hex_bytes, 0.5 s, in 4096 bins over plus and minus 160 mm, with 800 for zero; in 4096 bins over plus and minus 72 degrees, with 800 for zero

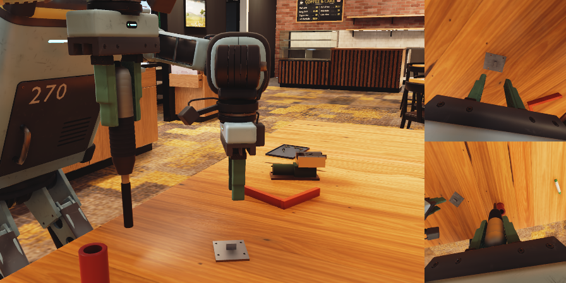R -114 90 517, 0 100 0, -49 0 -87, 32. L 40 251 688, 0 100 0, -7 0 100, 40. Base. Camera 369, 0 24 97, 100 1 0

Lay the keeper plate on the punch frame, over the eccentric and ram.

800800800800800800FFF7FD80C8B5800800800A2F800800800
